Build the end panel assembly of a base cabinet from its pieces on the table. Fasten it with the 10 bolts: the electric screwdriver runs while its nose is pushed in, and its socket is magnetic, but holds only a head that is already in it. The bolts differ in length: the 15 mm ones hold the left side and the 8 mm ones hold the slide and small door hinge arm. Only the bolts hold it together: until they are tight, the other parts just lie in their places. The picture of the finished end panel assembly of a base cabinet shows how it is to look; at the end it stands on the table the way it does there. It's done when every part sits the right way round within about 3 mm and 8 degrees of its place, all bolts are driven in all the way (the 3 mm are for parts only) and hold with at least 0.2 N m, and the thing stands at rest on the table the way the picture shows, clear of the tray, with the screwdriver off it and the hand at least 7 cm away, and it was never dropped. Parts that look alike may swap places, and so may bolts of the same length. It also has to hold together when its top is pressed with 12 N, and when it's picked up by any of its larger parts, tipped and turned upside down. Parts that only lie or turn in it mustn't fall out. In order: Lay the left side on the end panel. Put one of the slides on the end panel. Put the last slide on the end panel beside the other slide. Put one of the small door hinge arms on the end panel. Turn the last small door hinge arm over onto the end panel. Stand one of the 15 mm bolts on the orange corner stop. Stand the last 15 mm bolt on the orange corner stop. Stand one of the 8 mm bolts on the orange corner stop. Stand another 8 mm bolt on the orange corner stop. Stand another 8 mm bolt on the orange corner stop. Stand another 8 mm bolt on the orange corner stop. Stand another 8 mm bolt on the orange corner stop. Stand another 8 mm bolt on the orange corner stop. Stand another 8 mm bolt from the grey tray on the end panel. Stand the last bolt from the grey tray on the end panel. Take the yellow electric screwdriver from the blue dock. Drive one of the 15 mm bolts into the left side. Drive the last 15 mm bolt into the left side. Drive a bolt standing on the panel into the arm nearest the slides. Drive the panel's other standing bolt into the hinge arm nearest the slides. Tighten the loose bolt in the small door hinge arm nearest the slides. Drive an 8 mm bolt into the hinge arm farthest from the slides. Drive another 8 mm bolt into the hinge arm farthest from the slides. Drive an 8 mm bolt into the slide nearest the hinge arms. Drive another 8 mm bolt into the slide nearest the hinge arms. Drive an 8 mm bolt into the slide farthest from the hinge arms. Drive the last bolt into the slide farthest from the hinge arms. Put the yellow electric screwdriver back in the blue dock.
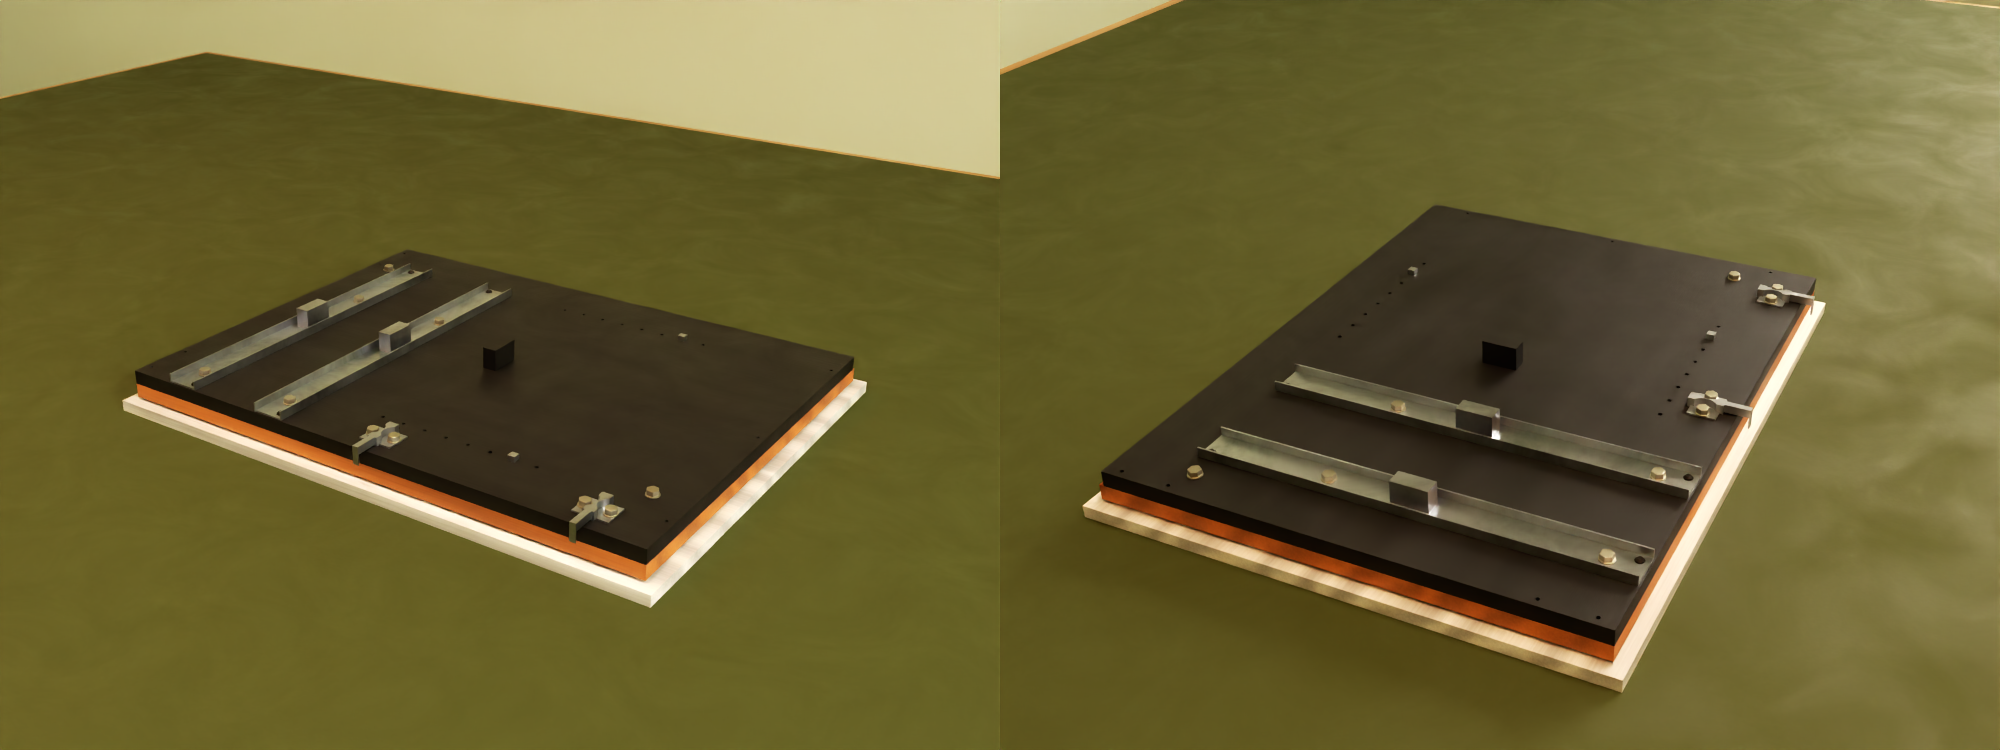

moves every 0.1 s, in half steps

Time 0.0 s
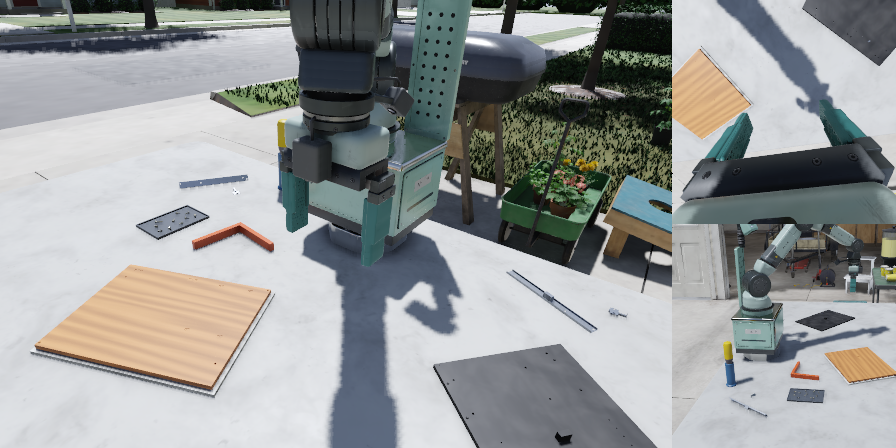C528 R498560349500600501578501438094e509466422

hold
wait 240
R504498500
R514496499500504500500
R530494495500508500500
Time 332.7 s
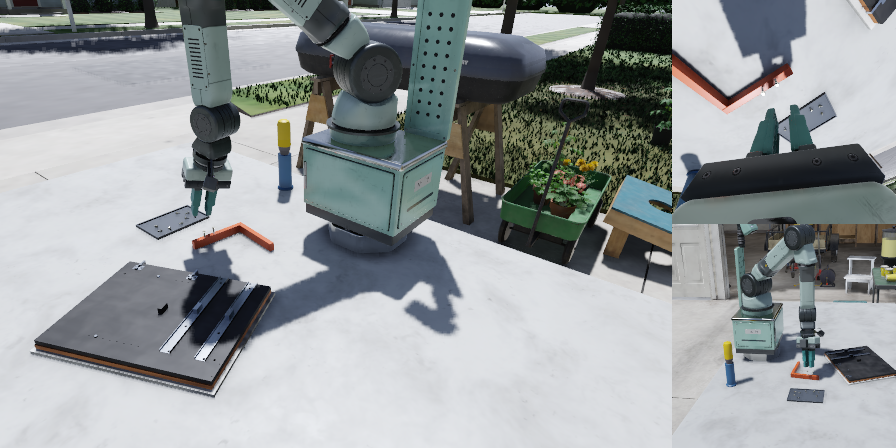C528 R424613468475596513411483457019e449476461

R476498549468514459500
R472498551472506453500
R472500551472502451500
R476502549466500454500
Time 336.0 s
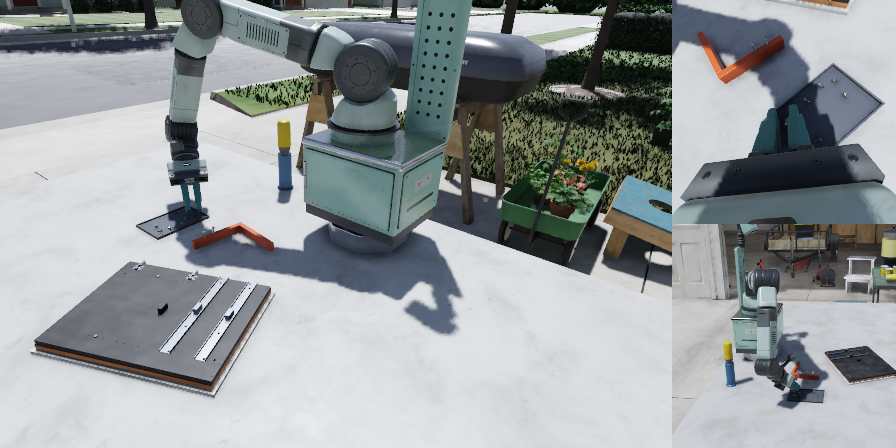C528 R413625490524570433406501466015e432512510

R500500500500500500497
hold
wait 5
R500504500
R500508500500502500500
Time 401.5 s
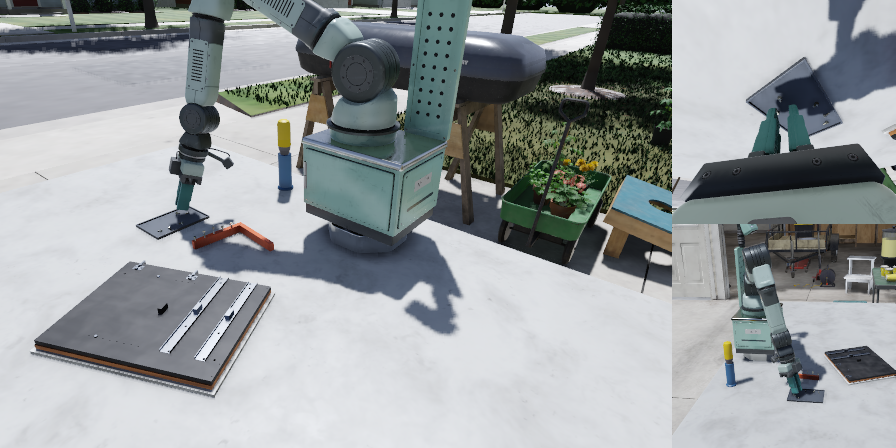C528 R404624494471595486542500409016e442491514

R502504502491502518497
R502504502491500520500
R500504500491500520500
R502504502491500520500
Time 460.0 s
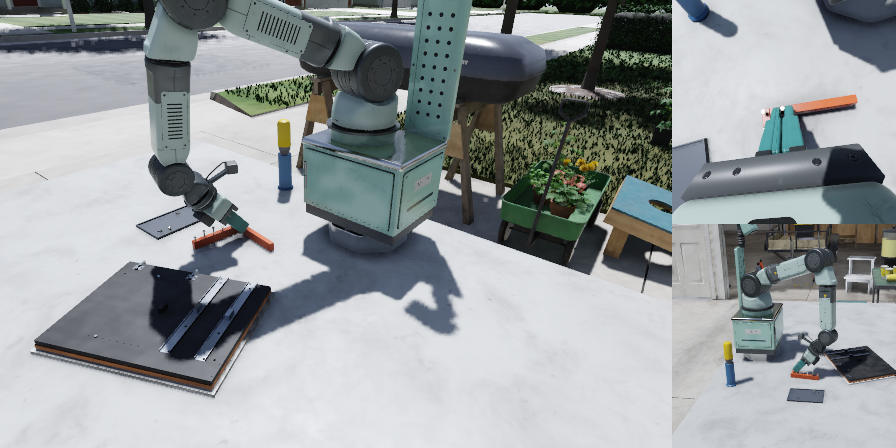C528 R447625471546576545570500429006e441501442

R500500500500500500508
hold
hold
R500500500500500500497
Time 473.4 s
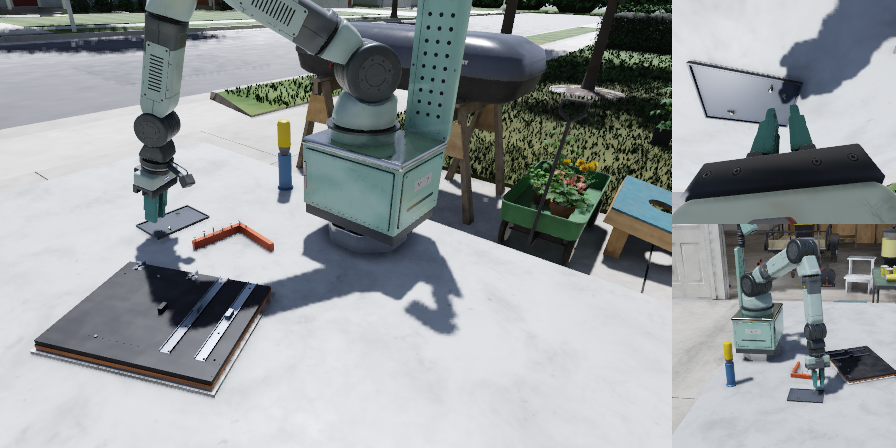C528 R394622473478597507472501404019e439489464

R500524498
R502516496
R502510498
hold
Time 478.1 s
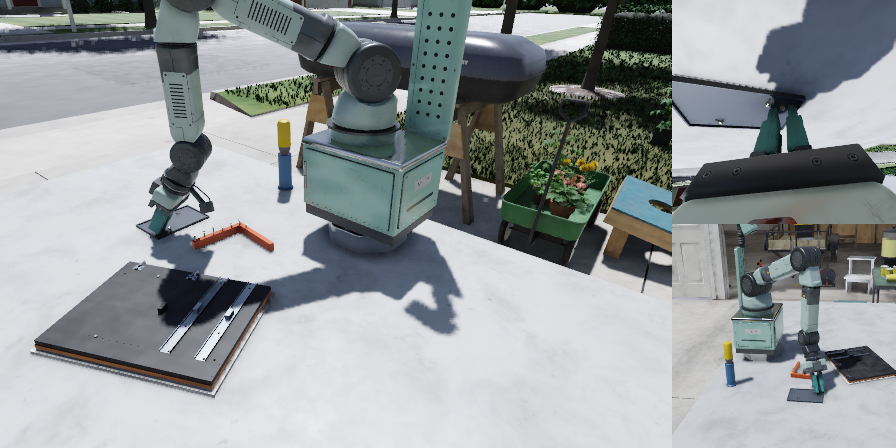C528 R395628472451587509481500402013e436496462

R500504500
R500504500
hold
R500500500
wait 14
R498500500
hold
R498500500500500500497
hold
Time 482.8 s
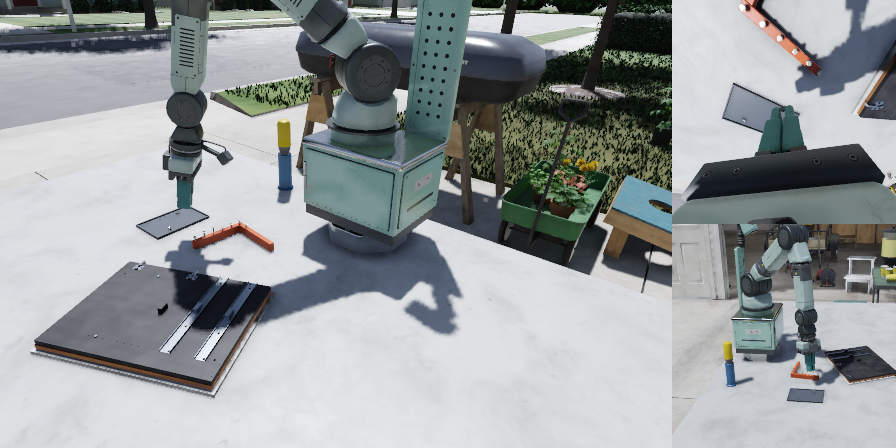C528 R417611470489599502508503400006e448475469

R593498490509460442500
R587502490510462444500
R580504492514460447500
R576506493518458447500
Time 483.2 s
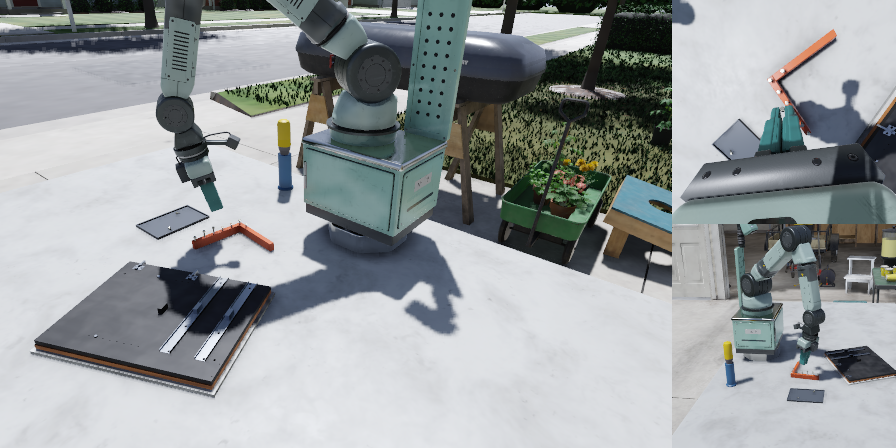C528 R435611468526596513537503407006e447477466

R568510495522458449500
R564512495524458453500
R554514496524464461500
R544516498523470467500
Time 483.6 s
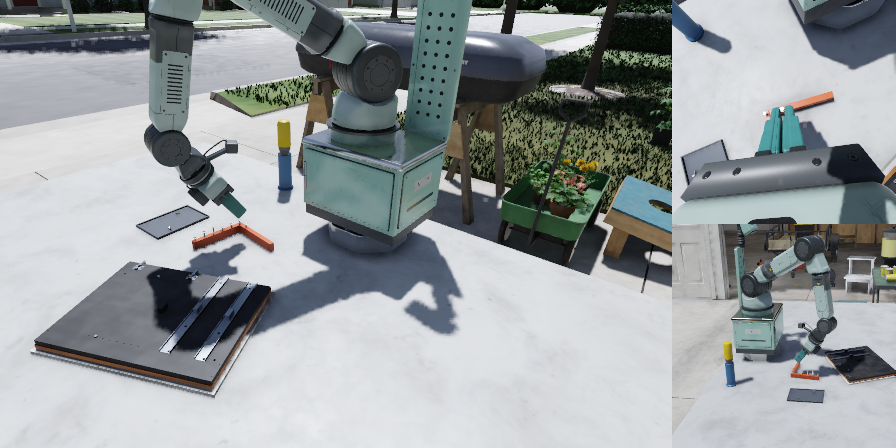C528 R448614468547579539563501422006e443488453

R530522497517478477500
R520530497511484486500
R508532500
R502532500502498498500
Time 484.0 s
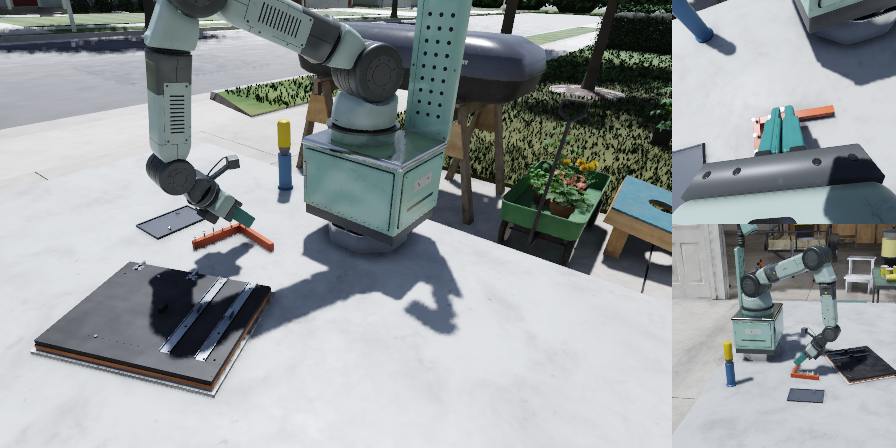C528 R451620467550571549570500429006e441498445

R500526500
R502522498
R500516498
R498510500
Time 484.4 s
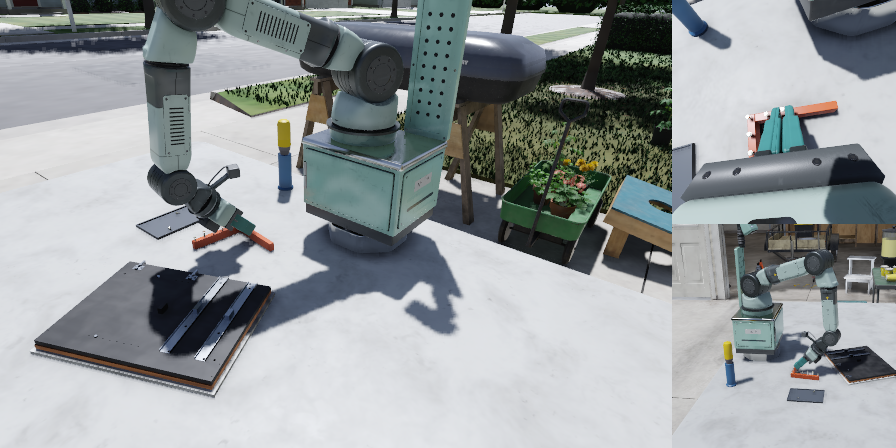C528 R452624467550571550570500429006e440503443

hold
R500502500
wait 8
R498502500
R498504500498500500500
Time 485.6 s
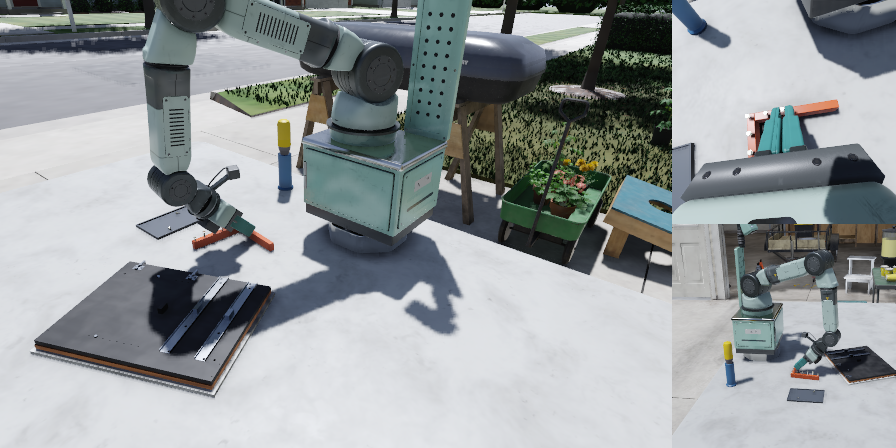C528 R451625467550571550570500429006e439503443

R500504502
R500504502
R500504500
hold
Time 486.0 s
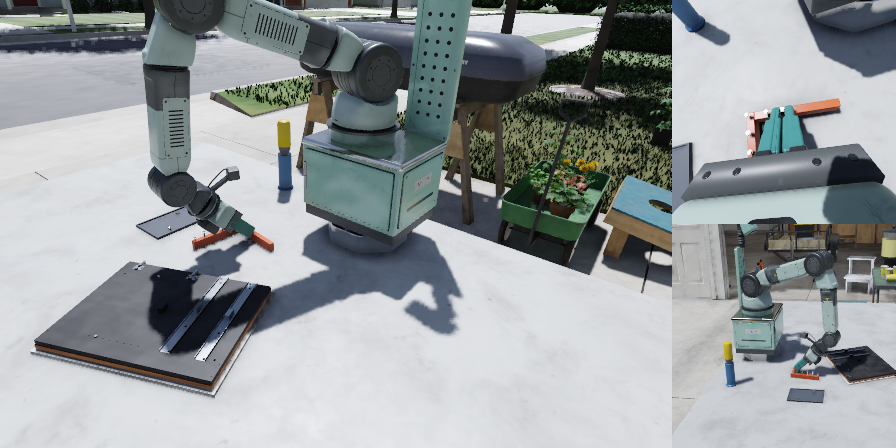C528 R451625467550571549570500429006e439504444

R500502500
R500502500
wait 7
R500500500500500500507
hold
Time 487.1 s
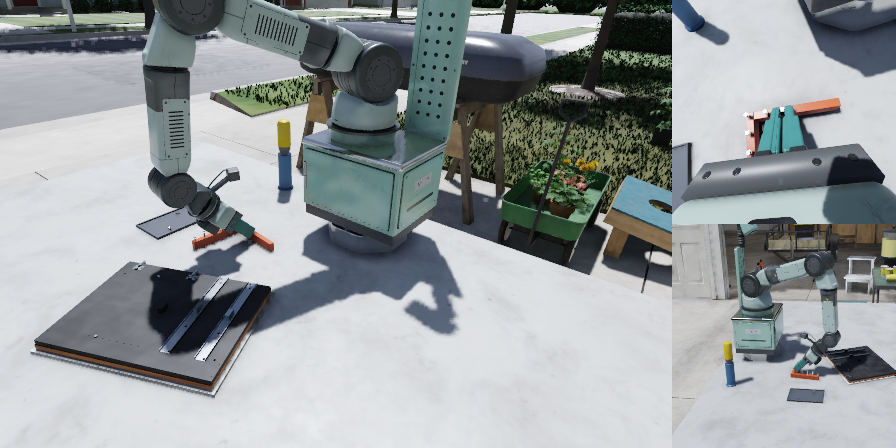C528 R451626467550571549570500429006e439504444

hold
hold
hold
hold
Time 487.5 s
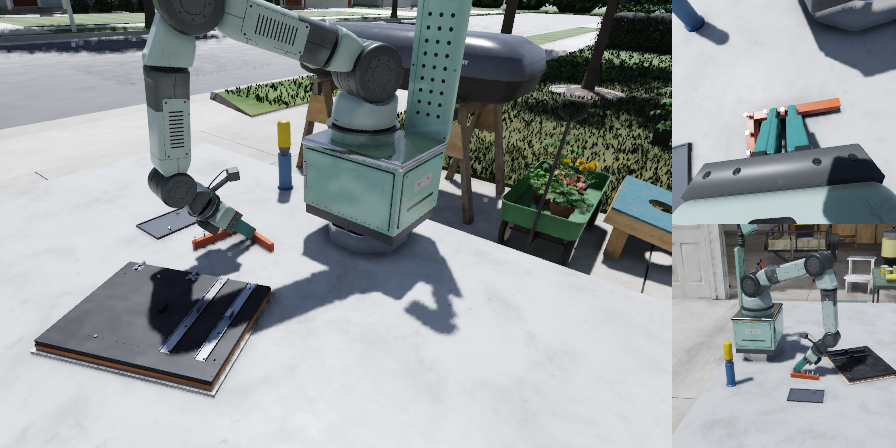C528 R451626467550571549570500429013e439504444

hold
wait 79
R500496500
R500492500
R500486500
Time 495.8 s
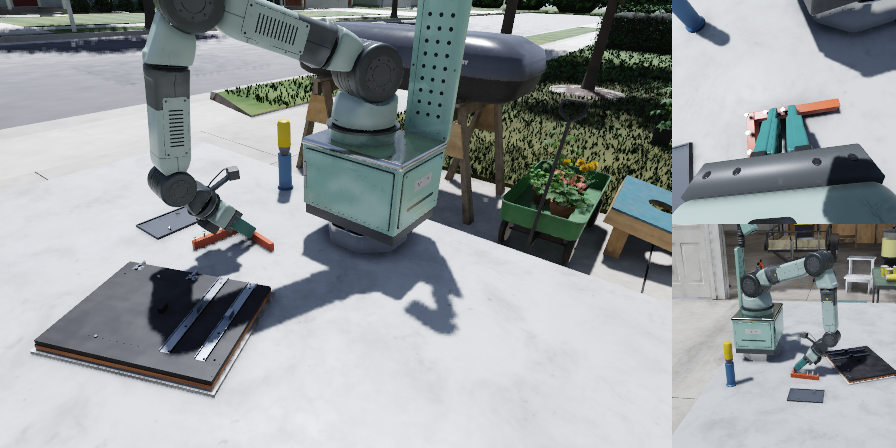C528 R451625467550571549570500429013e439503444

R498478500
R496466500500504500500
R492460502500510502500
R482460503500522504500
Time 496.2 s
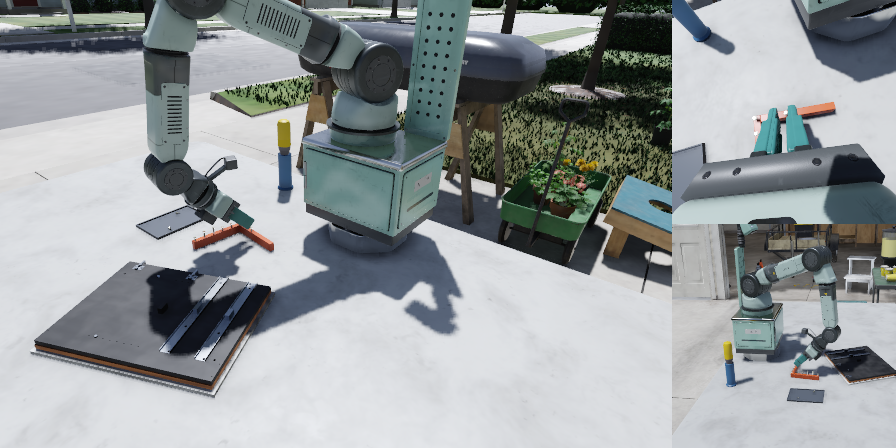C528 R450618467551572547568500426013e441497446

R472464503500532506506
R462476504500544506500
R454486506500554508500
R450490508502560508500
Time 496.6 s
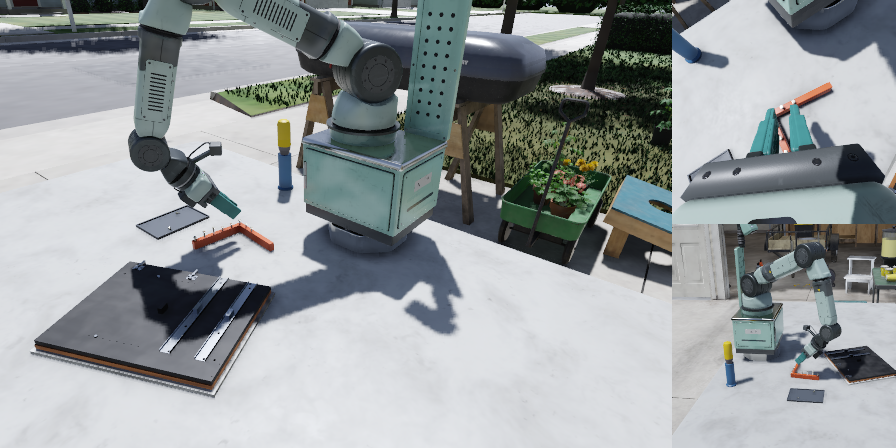C528 R442613468560575529541503409019e438493457

R446492508502560508500
R441496511500564506500
R437498513500566504500
R435502511498566500500
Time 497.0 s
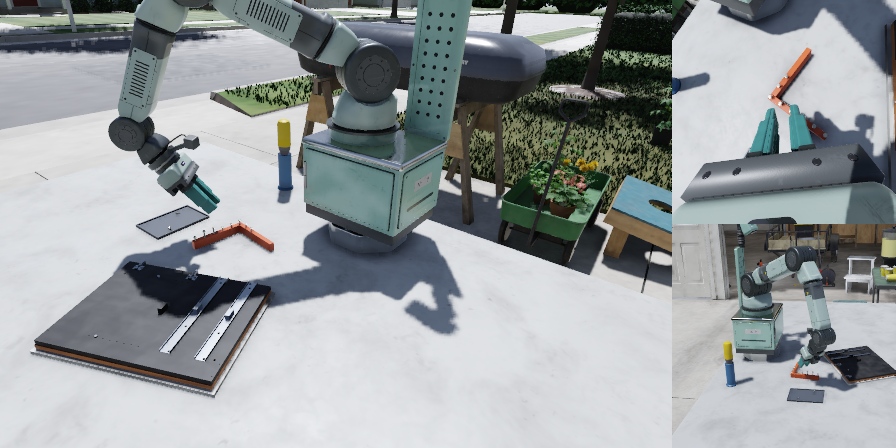C528 R432612470563577504501505400019e434496470

R430506509496568498500
R428508509494568496500
R428510509492566496500
R432514507490562496500
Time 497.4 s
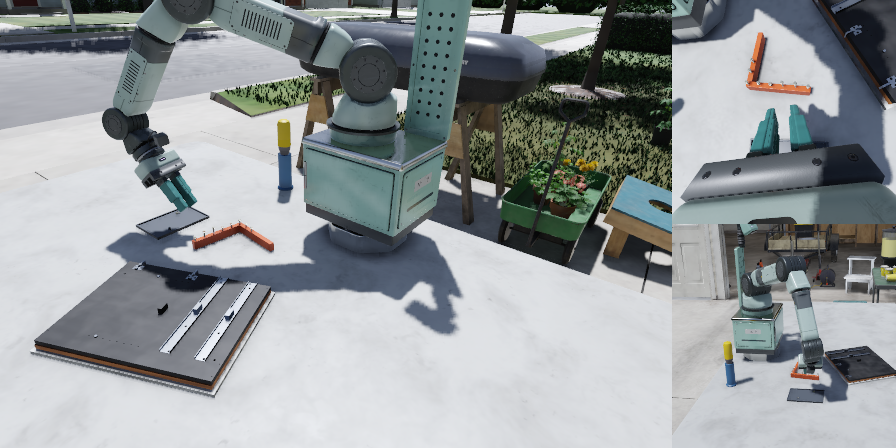C528 R414613472557575467447503415019e430504484

R440518505490554494500
R458524504492540496500
R472528505494526498500
R486530503496514500500
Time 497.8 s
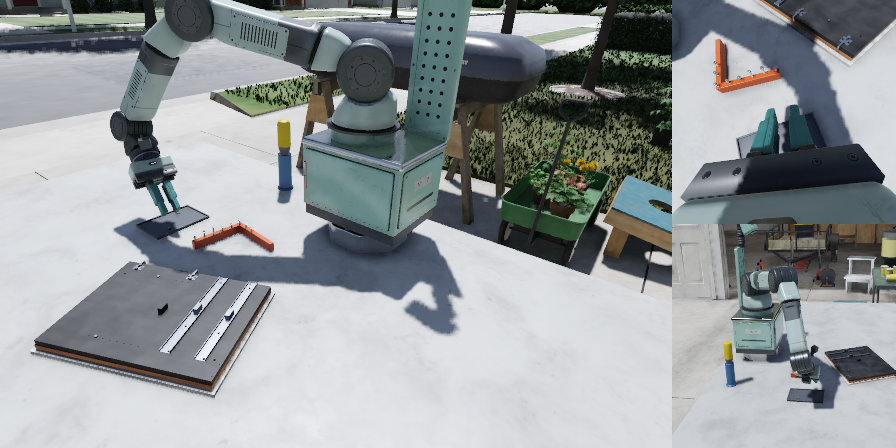C528 R404618473546571446424501435019e428513494

R494532502
R496528502
R498524500500500500500
R500516500
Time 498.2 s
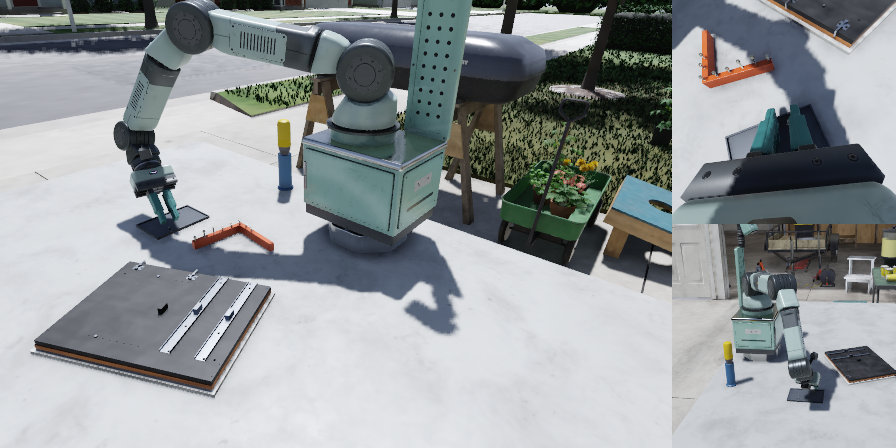C528 R403624474545570445422500437019e427519495

R500510500
hold
hold
hold
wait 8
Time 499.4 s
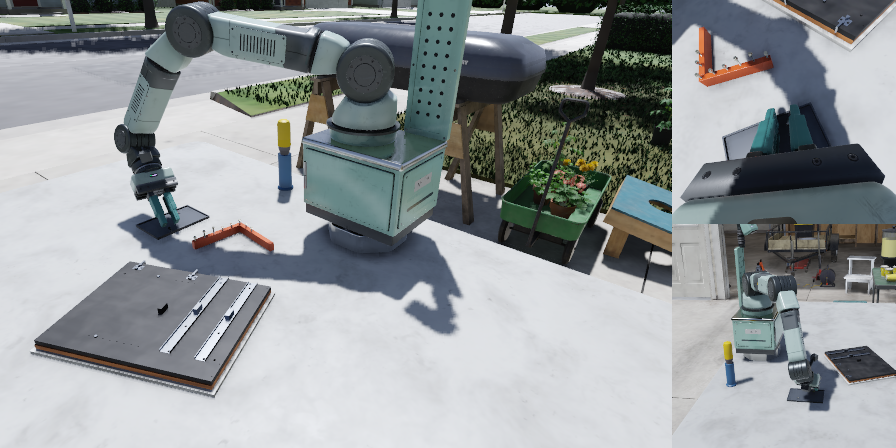C528 R403625474545570445422500437019e427520495

R498502500500498500497
R498506498500496500500
R498508498500492500500
R498508498500490500497
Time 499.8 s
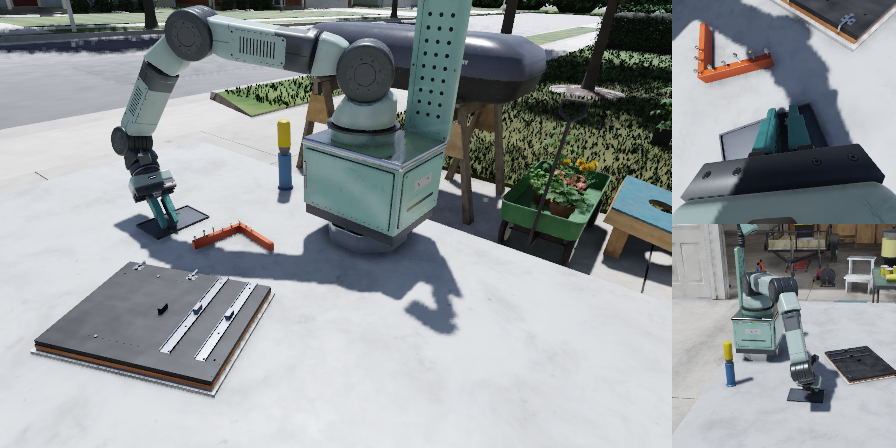C528 R403626473547570447425500434013e426521494

R498506500500492500500
R498504500
R500504500
R500504500
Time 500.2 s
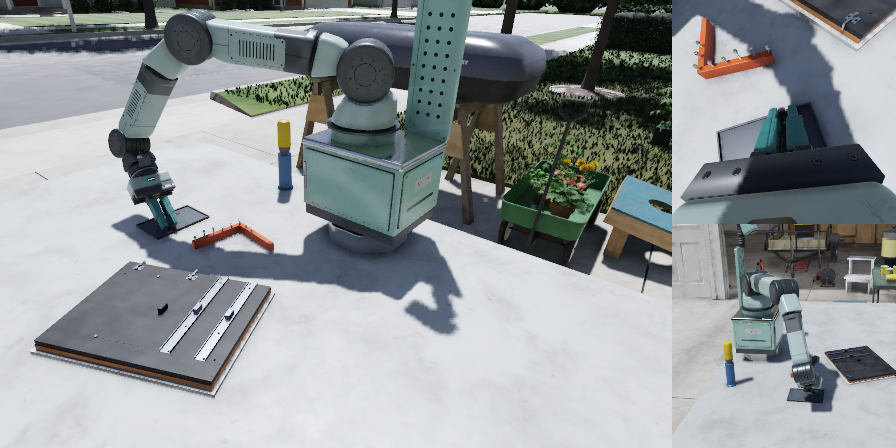C528 R403627473548570448427500432013e426523494

R500504500
R500504500
hold
R500500500
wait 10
R500500500500500500497
hold
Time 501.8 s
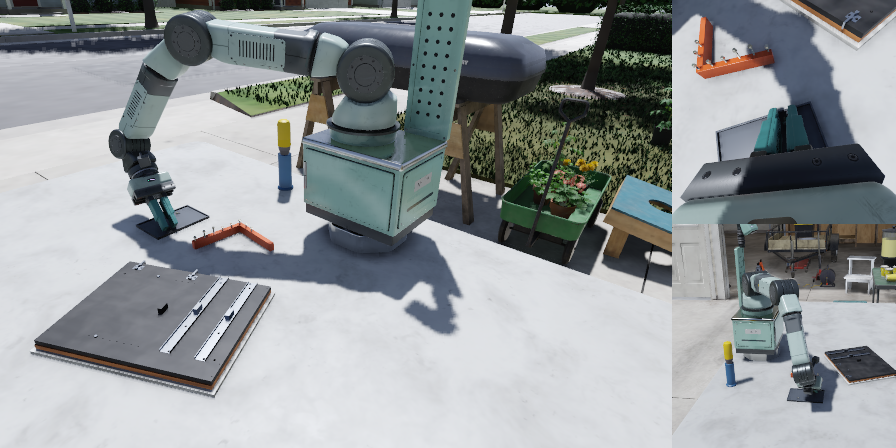C528 R403627473548570448427500432013e426524494

hold
hold
R500500500500500500497
hold
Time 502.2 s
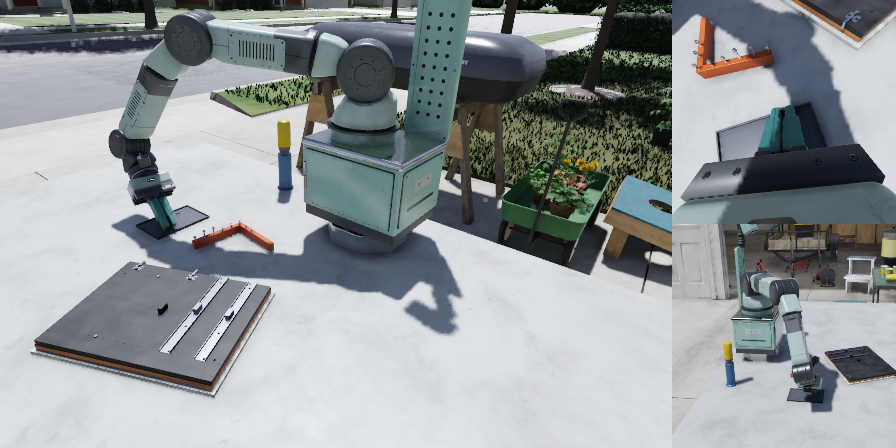C528 R403627473548570448427500432007e426524494

hold
hold
R500500500500500500497
hold
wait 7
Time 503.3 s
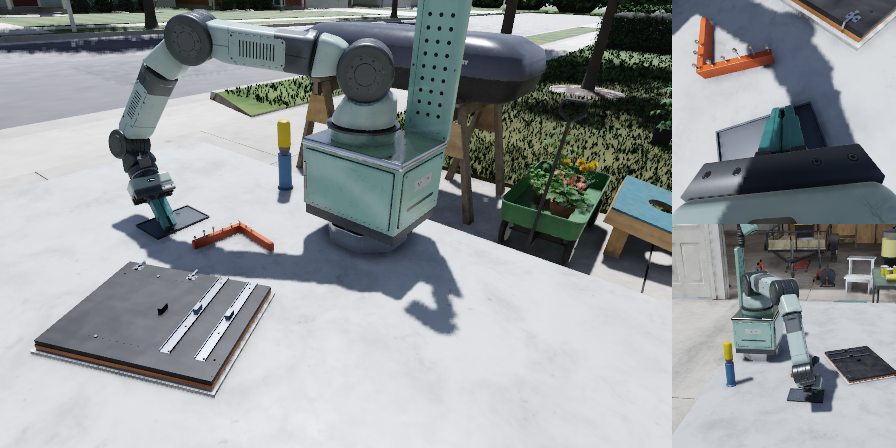C528 R403627473548570448427500432006e426524494

R500496500
R500486500
R502472498
R502460498502498502500
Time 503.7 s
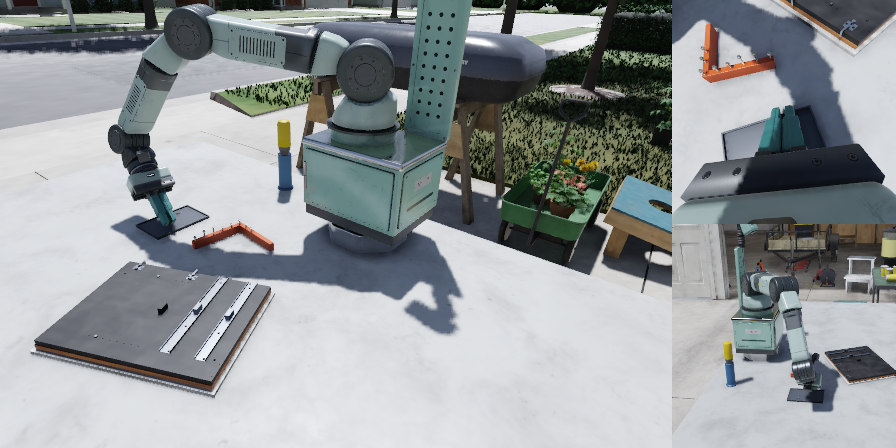C528 R403624473548570448427500432006e426521494

R502454494504492506500
R503452488508484510500
R505462480513474519500
R507474474517462527500
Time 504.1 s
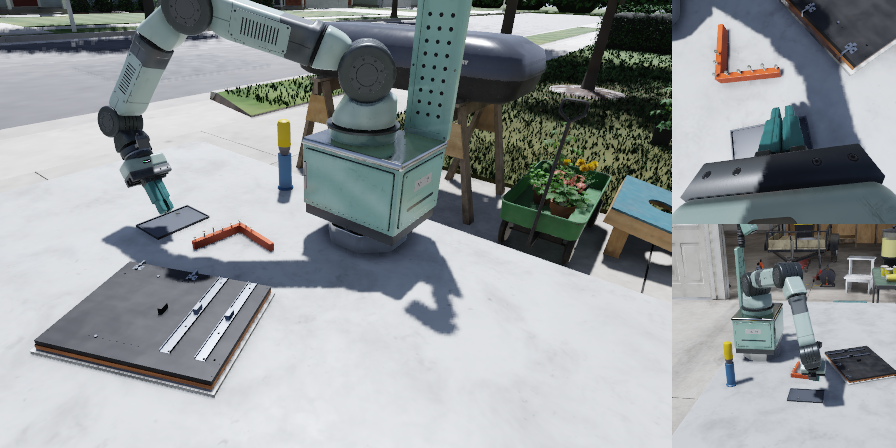C528 R404615470547579461438498422006e429508488

R509484468517454533500
R510490464516448535500
R510494462514446537500
R510494460510444536500
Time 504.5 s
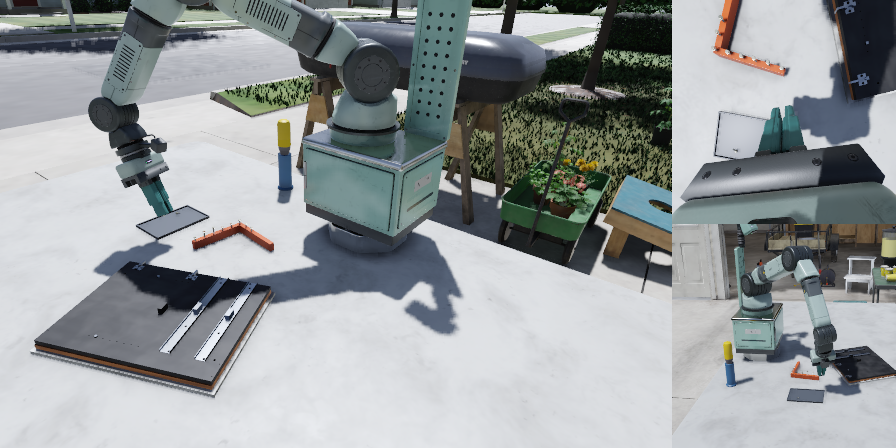C528 R406613463533593486474495404006e435494473

R510494458508440536500
R508494460508440534500
R508496460505440534500
R510498462503440532500
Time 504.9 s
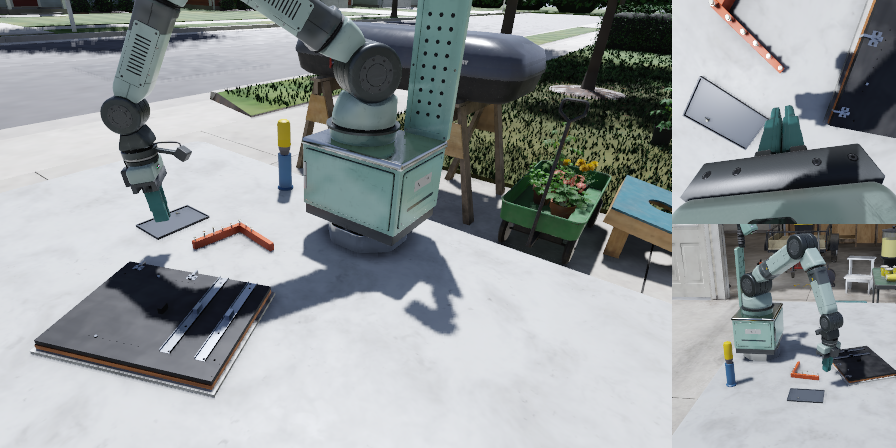C528 R408612454511599500519498402006e442485462

R512500458501438530500
R514500457497438530500
R514502461495440528500
R514504461495438528500
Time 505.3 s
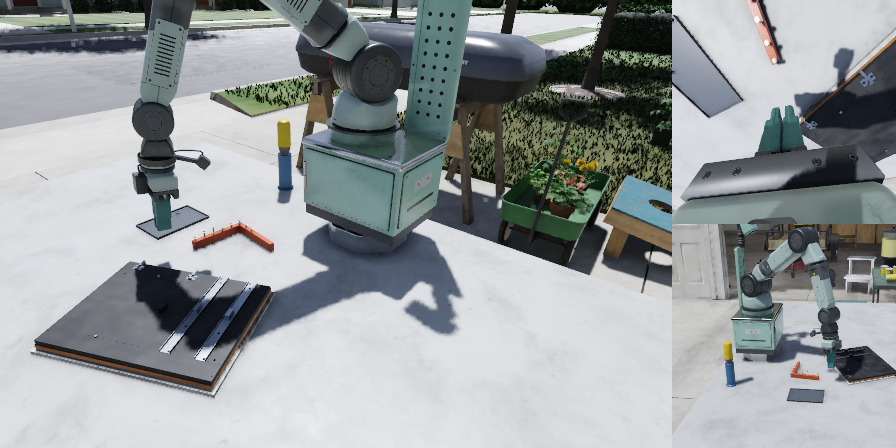C528 R410612445489599498562505421006e448479457

R514506459493438528500
R514506461489444524500
R514508461481446519500
R512510460472450511500
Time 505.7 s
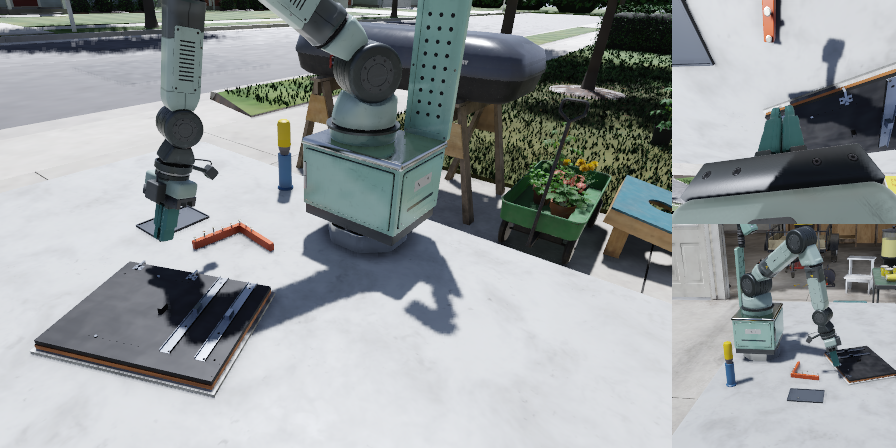C528 R413613437477596483585511449006e447479460

R512514460466456503500
R511518466466464497500
R507520474472474497500
R501524484480484497500
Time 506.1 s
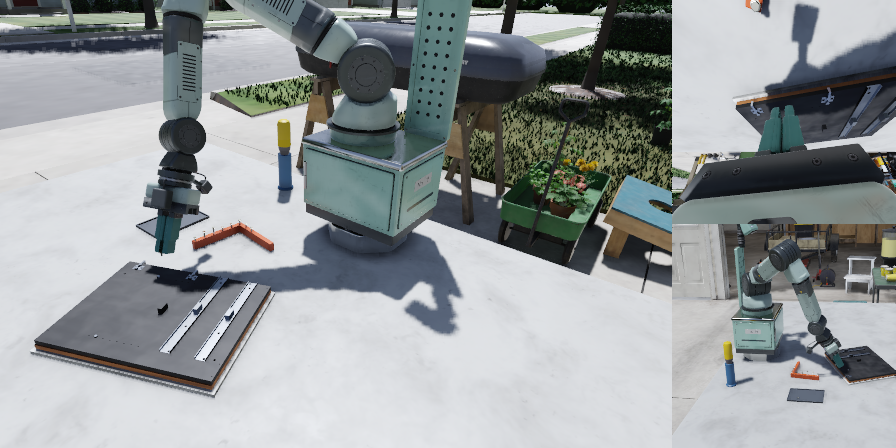C528 R416618429486588454597502474006e436490485

R500526492490492498500
R500526500496498498500
R500520502
R496514502
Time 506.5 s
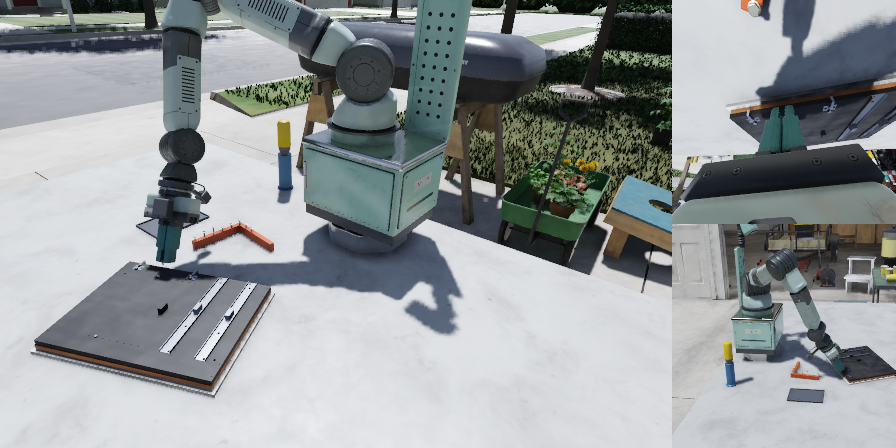C528 R415622429488587451597500476006e433498491

R498508502
R500504500
hold
hold
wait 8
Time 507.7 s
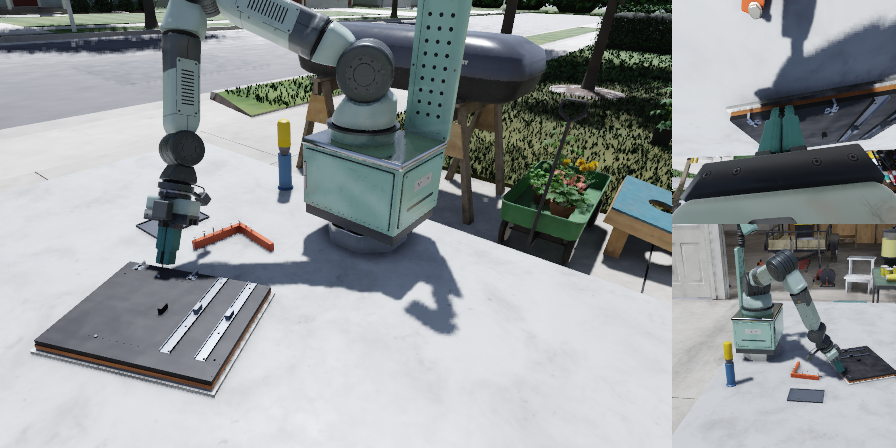C528 R415623429488587452597500476006e432499491

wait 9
R498502502
R496506504502500500500
R498506502
R500504500
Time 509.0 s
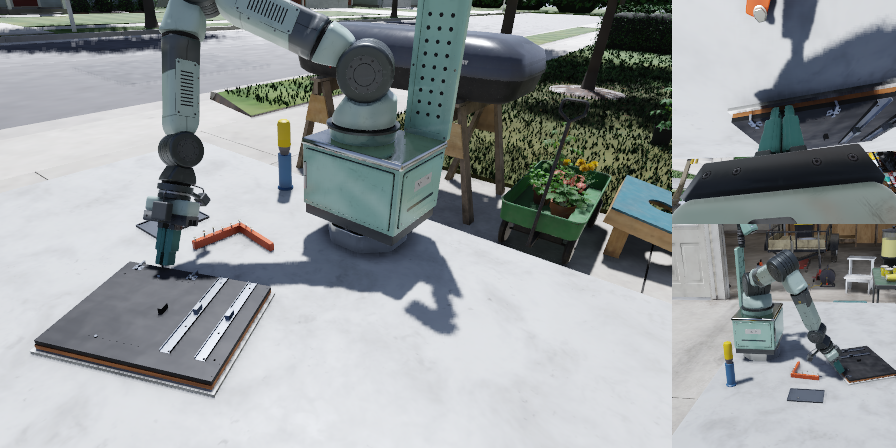C528 R415624429488587452597500476006e432499490

hold
R500502500
R500504500
hold
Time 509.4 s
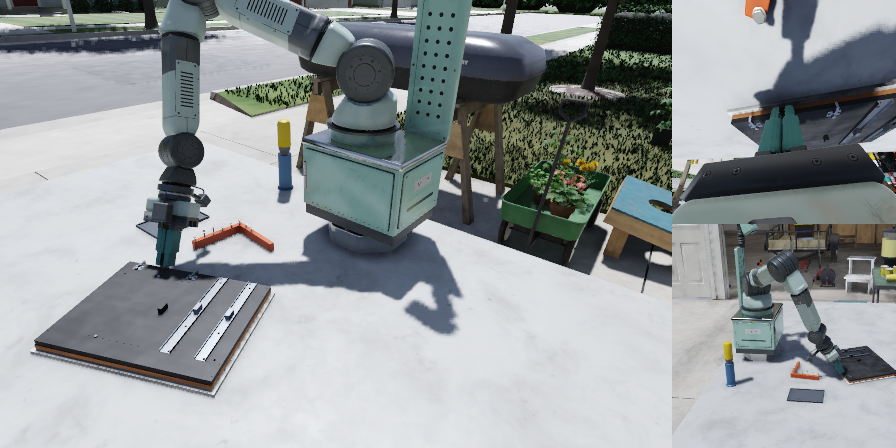C528 R415625429488587452597500476006e432499490

R500500500
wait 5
R500500500500500500507
hold
hold
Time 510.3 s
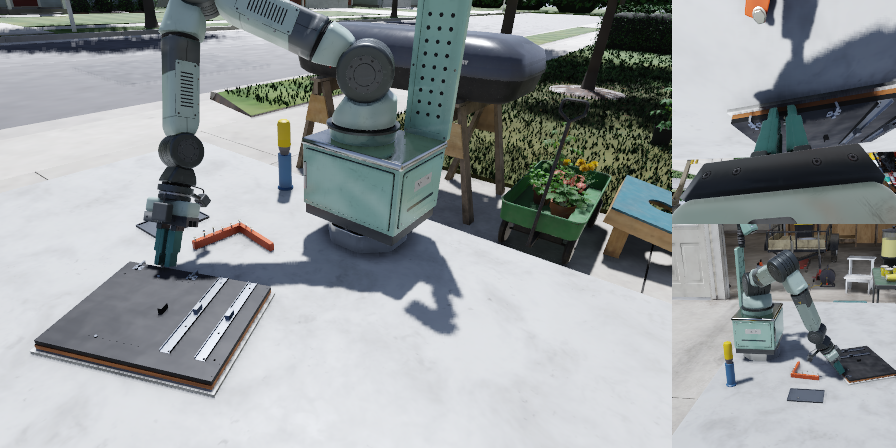C528 R415625429488587452597500476012e432499490

hold
hold
hold
hold
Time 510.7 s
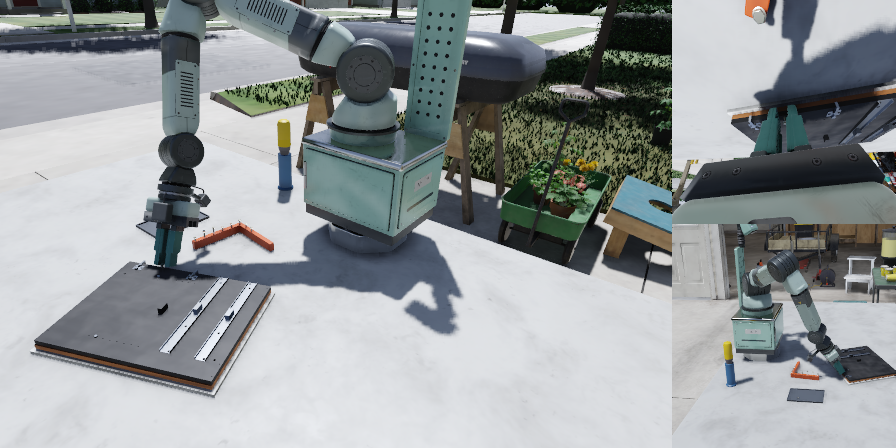C528 R415625429488587452597500476013e432499490

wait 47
R500496500
R500492500
R500484498
R498474502
